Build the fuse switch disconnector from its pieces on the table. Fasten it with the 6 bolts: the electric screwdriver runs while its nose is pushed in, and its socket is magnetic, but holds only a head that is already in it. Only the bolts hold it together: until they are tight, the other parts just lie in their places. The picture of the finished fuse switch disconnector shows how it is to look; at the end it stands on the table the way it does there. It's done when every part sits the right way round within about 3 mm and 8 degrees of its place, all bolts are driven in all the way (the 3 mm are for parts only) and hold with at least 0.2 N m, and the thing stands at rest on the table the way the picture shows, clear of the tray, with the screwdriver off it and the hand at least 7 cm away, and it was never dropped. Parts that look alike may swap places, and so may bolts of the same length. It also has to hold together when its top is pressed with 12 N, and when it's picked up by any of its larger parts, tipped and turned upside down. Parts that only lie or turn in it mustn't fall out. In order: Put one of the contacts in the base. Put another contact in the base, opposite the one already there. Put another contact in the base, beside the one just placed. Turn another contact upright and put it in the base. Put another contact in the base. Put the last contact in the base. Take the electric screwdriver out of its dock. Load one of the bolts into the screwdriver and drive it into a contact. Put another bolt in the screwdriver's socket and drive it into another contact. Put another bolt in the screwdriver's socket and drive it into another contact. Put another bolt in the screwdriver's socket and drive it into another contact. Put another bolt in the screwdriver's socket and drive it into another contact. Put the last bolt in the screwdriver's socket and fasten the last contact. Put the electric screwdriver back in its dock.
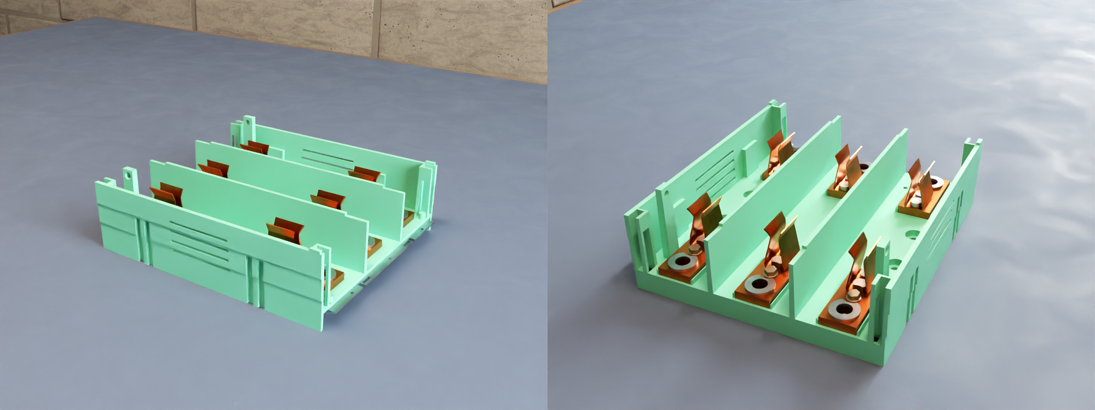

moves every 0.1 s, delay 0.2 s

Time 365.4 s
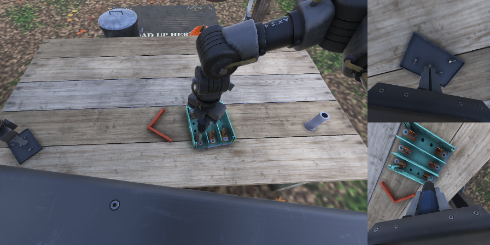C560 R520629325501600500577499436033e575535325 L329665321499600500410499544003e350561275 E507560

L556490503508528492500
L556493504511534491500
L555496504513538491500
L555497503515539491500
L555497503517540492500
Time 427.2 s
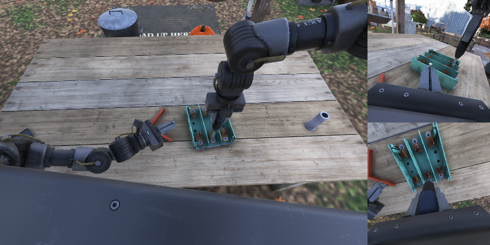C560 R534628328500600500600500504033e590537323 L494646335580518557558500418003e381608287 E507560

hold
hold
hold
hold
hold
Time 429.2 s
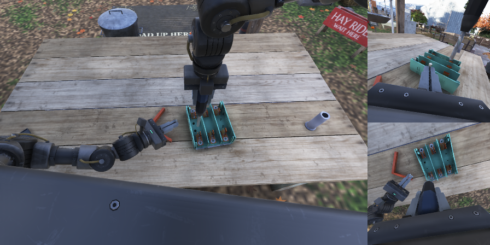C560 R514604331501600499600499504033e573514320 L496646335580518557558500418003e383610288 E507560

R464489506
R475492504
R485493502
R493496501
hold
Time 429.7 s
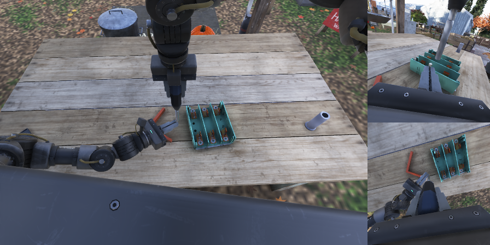C560 R496599334501600499600500504033e554513318 L496647335580518557558500418003e383610288 E507560

hold
hold
hold
hold
hold
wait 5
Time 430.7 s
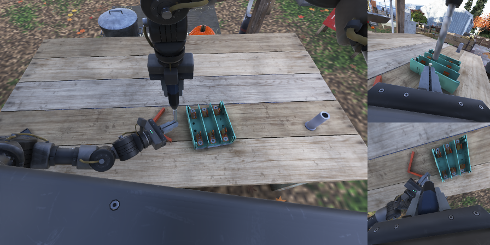C560 R495599334500600500600500504033e552512318 L496647335580518557558500418003e383610288 E507560

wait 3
R501499501
R502500505
R503501506
R502503504
R501505501
R500508500
R500508499
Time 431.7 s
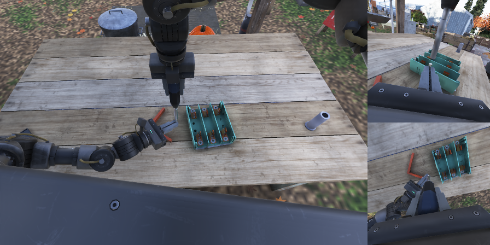C560 R495600336500600500600500504033e552513318 L496647335580518557558500418003e383610288 E507560

R500507499
R500504499500510500500
R500502500500530500500
R500500500500546500500
R500500500500552500500
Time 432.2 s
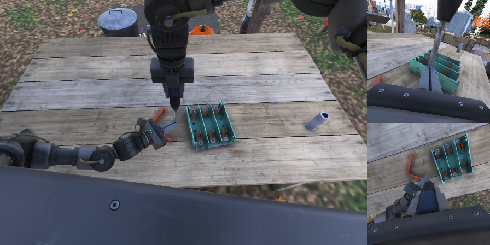C560 R495604336500600500600500496033e552516319 L496647335580518557558500418003e383610288 E507560

R500500499500533500500
R500500499500496500500
R500500499500461500500
R500499499500444500500
R501499500500442500500
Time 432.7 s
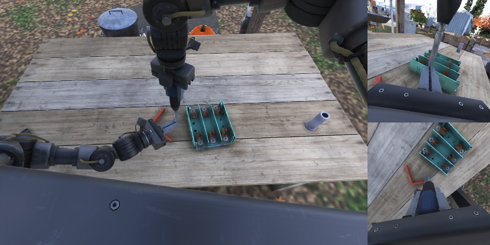C560 R495604336500600500590500457033e552520321 L496646335580518557558500418003e383610288 E507560

R501499500500442500500
R501500500500443500500
R500500499500449500500
R500500499500462500500
R500500499500497500500
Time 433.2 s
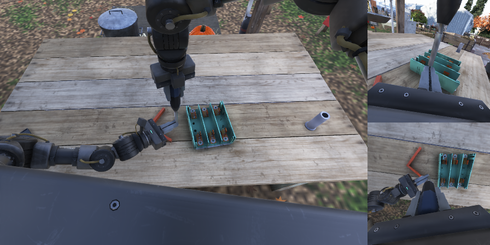C560 R495605336500600500588500547033e551515319 L496647335580518557558500418002e383610288 E507560

R500500500500529500500
R500500500500531500500
R501500500500517500500
hold
hold
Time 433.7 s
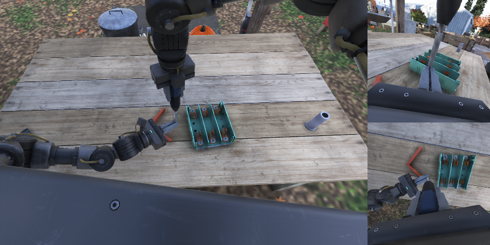C560 R495605336500600500591500540033e551516319 L496647335580518557558500418002e383610288 E507560

hold
Re501515505
R500500500e502515505
hold
hold
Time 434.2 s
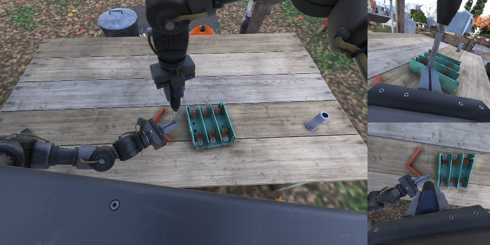C560 R495605336500600500592500539033e552516319 L496647335580518557558500418002e383610289 E507560

hold
hold
hold
hold
hold
hold
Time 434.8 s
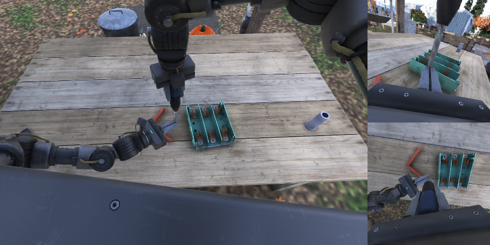C560 R495605336500600500592500539033e552519321 L496647335580518557558500418002e383610288 E507560

hold
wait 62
L500499499500500500514
L500500500500500500512
hold
hold
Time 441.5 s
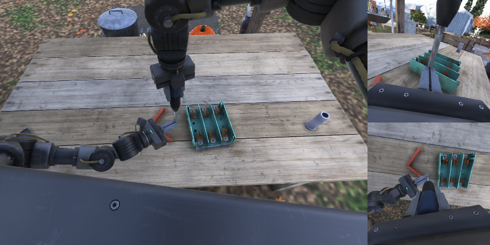C560 R495605336500600500592500539033e552520321 L496646335580518557558500418002e383610288 E507560

hold
L497499497
L493498493
R504499501 L481498489498500499500
R509499505e505491498 L467498486495499498503
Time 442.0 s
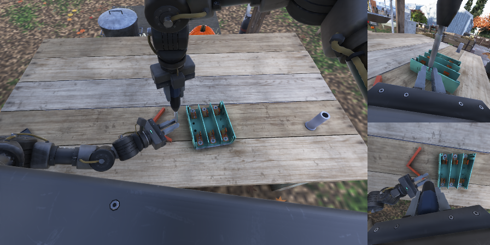C560 R495605336500600500592500539033e552520321 L495646335580518557558500418014e383609288 E507560

R521499512 L453499488488497496500
R533500519 L446499491480496493500
R544500526 L445501494472493489496e464460486
R551500531 L447503495464490486500
R553499533 L450505497460487485500
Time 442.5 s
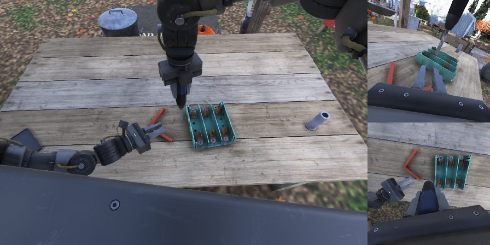C560 R502605340500600500592500539033e558517321 L479646330579522557560486421017e370600282 E507560

R553498532e532496498 L451504498458485484500
R552500532 L451504498457483484500
R551503531 L453504497458481485500
R545509528 L454505497458479485500
R536513523 L455506496458477485500
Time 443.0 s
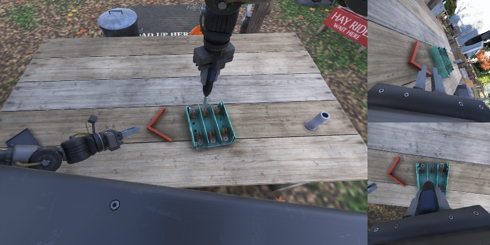C560 R524606354500600499592500539033e574517321 L456647329576536554562435457013e356581275 E507560

R521518514 L456505497459476486500
R510521506 L456504498460474487500
R502521500 L454503498461472488500
R500516499 L453503497461471488500
R500509499 L452502497463469488500
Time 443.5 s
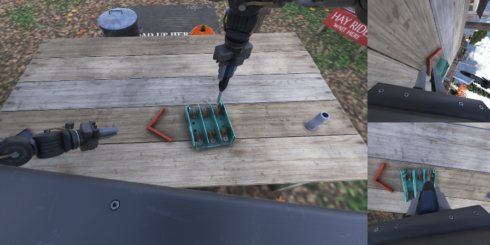C560 R541613365500600500592500539033e581522322 L432650327567556549541417538013e349566268 E507560

R500503499 L453503498464468489500
L453503497465466490500
L454505497465465491500
L453505497467463492500
L452505498468462493500
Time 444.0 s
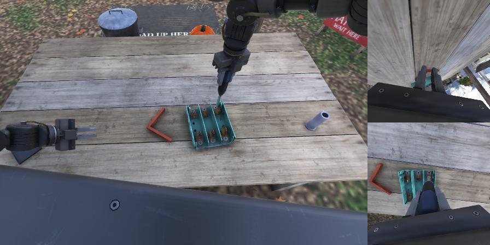C560 R541618365500600500592500539033e581526323 L410651326556572541493455589013e346554263 E507560

L451504497470461494500
L453502496471461494500
L453503496472459495500
L454504497474458496500
L458505498478462498500
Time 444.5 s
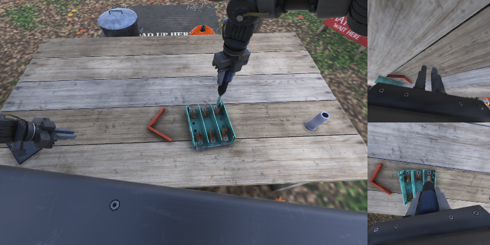C560 R541618365500600500592500539033e581526323 L387654324543585532435505576013e345549260 E507560

L468503499483470499500
L475503499487476500500
L477502499489478500500
L477502498489478500500
L477501499490478501500
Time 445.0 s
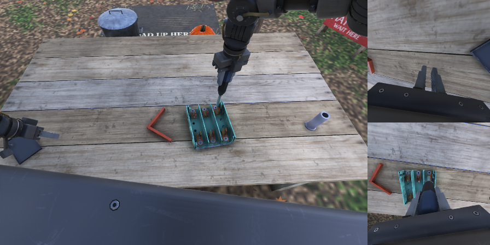C560 R541618365500600500592500539033e581526323 L369655323532592523406526523013e346548261 E507560

L477501499490477501500
L475501499491477501500
L475502498491477501500
L476502499491477502500
L477503498492477502500
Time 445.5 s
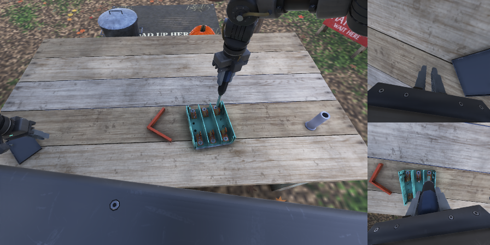C560 R541618365500600500592500539033e581526323 L358656323524596517405527483013e346550262 E507560

L478503498492478502500
L477502497492477502500
L477501499493477502500
L476501500494477503500
L476501500494477503500
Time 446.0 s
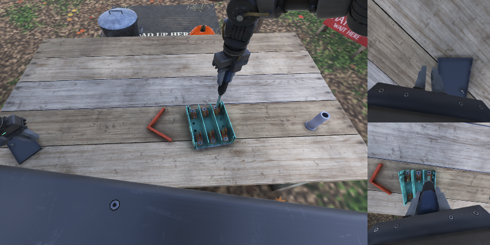C560 R541618365500600500592500539033e581526323 L346657322516598511419519445013e346552265 E507560

L474500500494477504500
L474501499495479504500e503505511
L473502498495480504500
L473502498496480503500
L473503498496482503500
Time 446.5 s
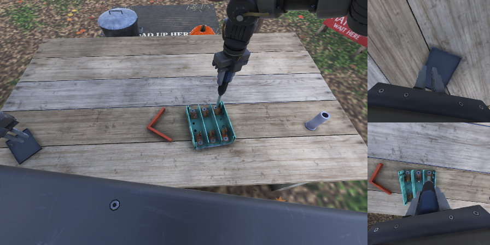C560 R541618365500600500592500539033e581526323 L334658322508600506445509417013e348556269 E507560

L473503497497485503500
L474503498498487503500
L474503499498488503500
L474507499498490502500
L474514499499493501500e518523533
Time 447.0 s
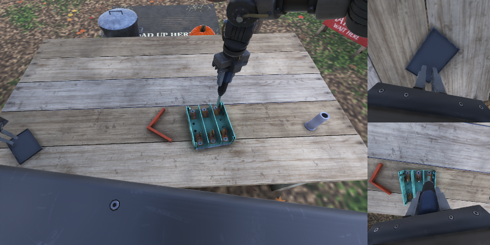C560 R541619365500600500592500539033e581526323 L322660320503600501470502405013e350561275 E507560

L479516499
L487514500500499502500
L495509499
hold
hold
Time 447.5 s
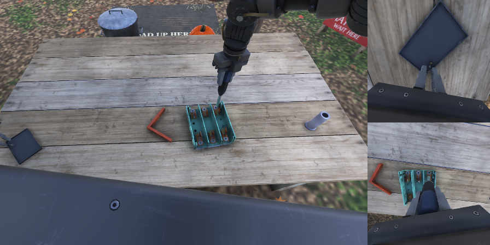C560 R541618365500600500592500539033e581526322 L311665320501600500480500402013e358570288 E507560

hold
hold
hold
hold
hold
